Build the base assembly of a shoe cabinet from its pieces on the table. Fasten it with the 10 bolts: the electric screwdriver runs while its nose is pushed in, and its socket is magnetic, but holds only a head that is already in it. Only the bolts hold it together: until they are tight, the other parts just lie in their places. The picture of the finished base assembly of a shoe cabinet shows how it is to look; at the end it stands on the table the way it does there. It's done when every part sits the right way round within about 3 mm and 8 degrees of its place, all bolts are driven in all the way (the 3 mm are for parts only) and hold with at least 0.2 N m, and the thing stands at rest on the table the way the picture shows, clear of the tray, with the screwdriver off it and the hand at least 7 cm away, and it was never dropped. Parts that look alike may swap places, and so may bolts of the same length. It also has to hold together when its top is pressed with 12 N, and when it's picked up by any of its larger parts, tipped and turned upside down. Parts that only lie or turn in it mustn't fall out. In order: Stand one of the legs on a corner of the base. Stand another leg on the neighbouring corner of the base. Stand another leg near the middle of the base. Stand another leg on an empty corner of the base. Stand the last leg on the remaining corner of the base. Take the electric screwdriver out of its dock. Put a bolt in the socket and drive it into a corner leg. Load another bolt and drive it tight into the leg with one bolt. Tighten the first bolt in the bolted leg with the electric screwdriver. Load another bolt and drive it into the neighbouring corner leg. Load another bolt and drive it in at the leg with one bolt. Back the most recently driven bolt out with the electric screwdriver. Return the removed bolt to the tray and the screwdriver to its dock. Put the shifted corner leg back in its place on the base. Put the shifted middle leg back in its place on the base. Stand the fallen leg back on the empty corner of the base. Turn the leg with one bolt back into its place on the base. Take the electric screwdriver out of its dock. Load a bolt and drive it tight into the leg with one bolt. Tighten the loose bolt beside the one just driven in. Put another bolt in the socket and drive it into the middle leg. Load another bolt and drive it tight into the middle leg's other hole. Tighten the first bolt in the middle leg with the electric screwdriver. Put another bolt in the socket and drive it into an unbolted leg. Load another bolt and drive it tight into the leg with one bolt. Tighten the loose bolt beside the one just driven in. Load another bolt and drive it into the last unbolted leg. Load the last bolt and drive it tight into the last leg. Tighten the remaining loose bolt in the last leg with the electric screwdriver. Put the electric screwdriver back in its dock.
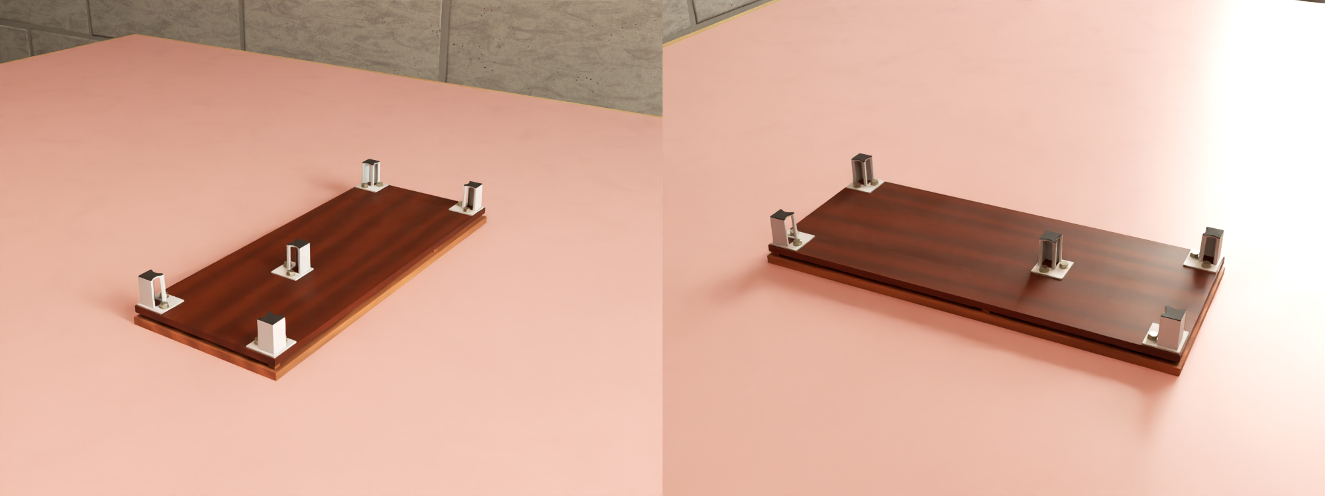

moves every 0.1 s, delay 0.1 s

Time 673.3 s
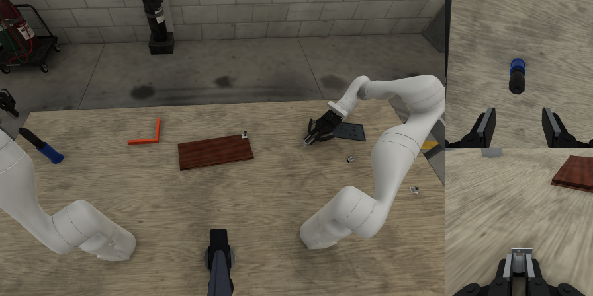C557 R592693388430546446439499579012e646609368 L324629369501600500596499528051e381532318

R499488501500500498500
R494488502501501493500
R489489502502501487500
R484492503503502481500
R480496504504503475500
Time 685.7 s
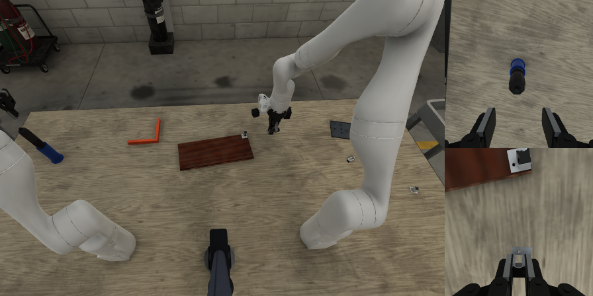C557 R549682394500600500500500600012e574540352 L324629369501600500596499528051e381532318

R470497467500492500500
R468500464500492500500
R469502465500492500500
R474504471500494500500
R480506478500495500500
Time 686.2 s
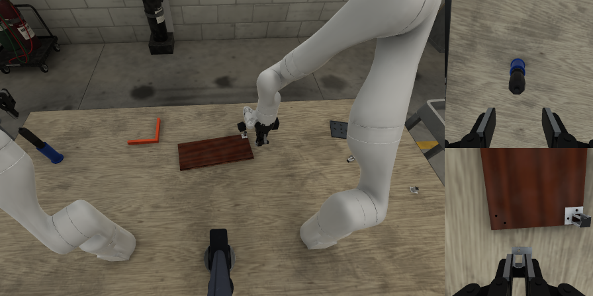C557 R532681375501600499485501599012e563536343 L324629369501600500596499528051e381532318

R489507487
R495506493500498500500
R498504498
hold
R500500500
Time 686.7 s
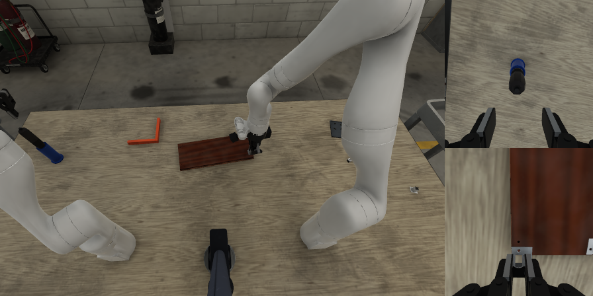C557 R528684370501600500481500598012e560537344 L324629369501600500596499528051e381532318

hold
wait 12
R500502500
R500504500
R500507500
R500509500
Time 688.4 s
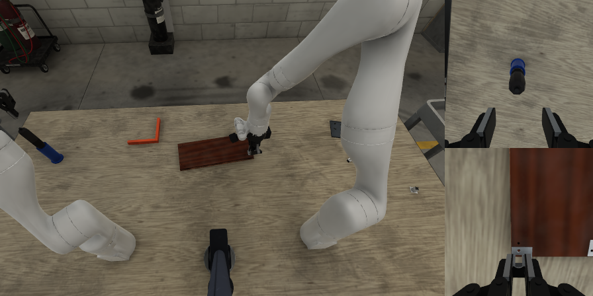C557 R528685370501600500481501598012e560537344 L324629369501600500596499528051e381532318

R500509499
R500507500
R500504501
R500502500
hold
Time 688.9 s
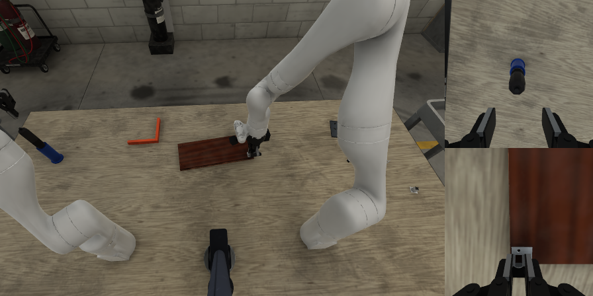C557 R528689370501600500481501598012e558540347 L324629369501600500596499528051e381532318

hold
hold
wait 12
R500501500
R500502501
hold
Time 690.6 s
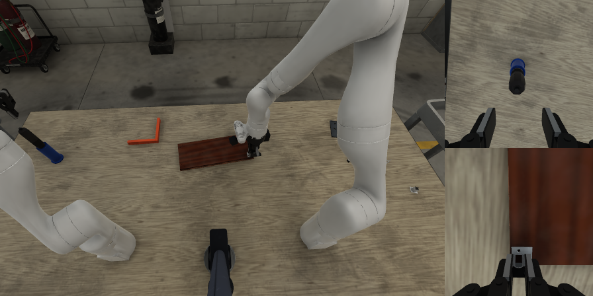C557 R528689370501600500481500598012e557540347 L324629369501600500596499528051e381532318

R501501500
hold
hold
R500500500500500500514
R500500500500500500512
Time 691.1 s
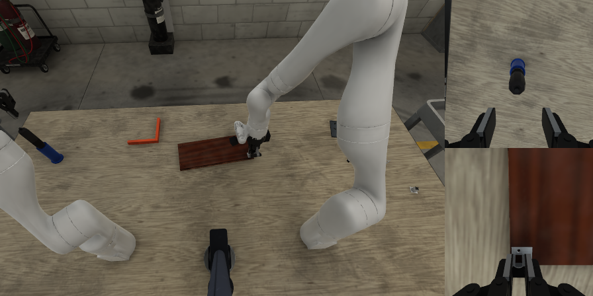C557 R528689370501600500481500598012e557540347 L324629369501600500596499528051e381532318

hold
hold
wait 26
R500499500
R500496500
R500492500
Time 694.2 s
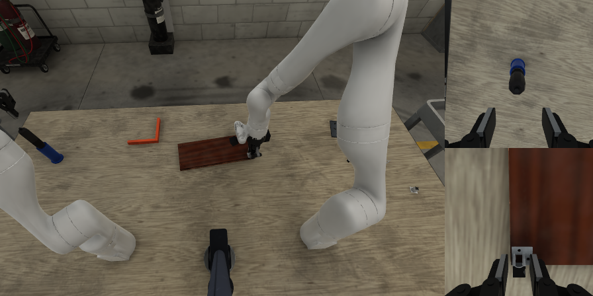C557 R528689370501600500481501598024e557540347 L324629369501600500596499528051e381532318

R500487500
R503483500500502500505
R511481500500505500500
R521483499499509500500
R533488498499513500496
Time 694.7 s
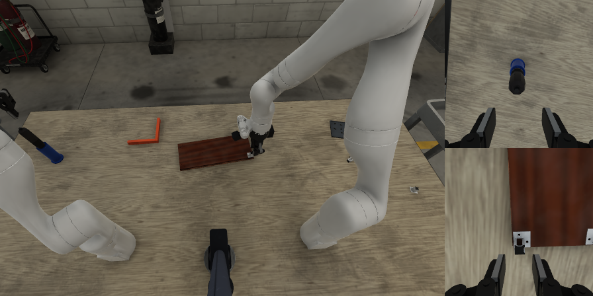C557 R531681370501600500486500599029e562536342 L324629369501600500596499528051e381532318

R543493498500517500500
R550496498500520500500
R553497499500521500500
R555498499500522500500
R555498498500522500500
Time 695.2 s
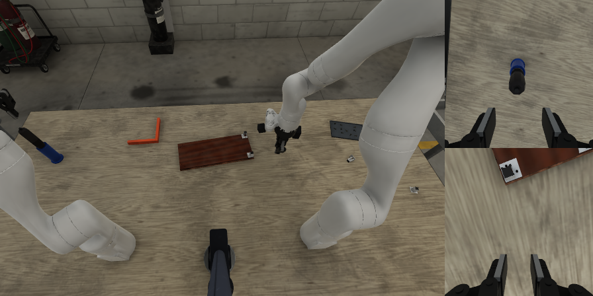C557 R556678369501600500520500598026e574531334 L324629369501600500596499528051e381532318

R555498496499522500500
R554497497500522500500
R555498497500522500500
R555498498500522500500
R555497497500522500500
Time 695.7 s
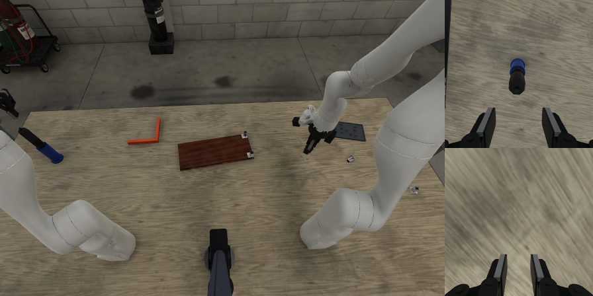C557 R585677368500600499558501582026e586529328 L324629369501600500596499528051e381532318

R555497497500522499500
R554497498500522499500
R554498499500522500500
R554498499500522500500
R552499498499521500500e516506507
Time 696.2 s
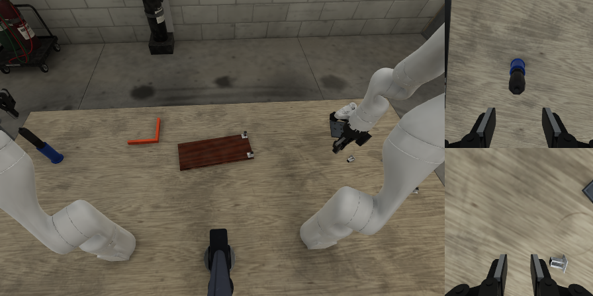C557 R615675367499600500586501552026e597529326 L324629369501600500596499528051e381532318

R547499499499518500500
R539499499500515499500
R527499498500511499500
R517499499500507499500
R508500499
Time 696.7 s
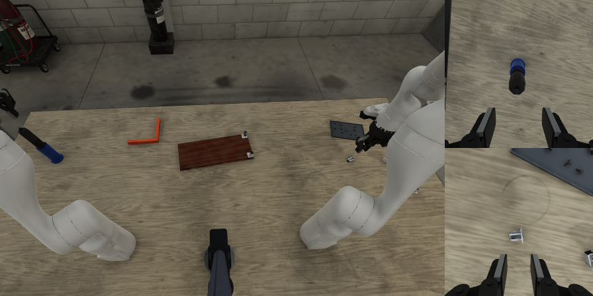C557 R635674366499600499597501526026e604532328 L324629369501600500596499528051e381532318

R502500500500501500500
hold
hold
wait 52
R500500500500501500500
R500501500500504500500
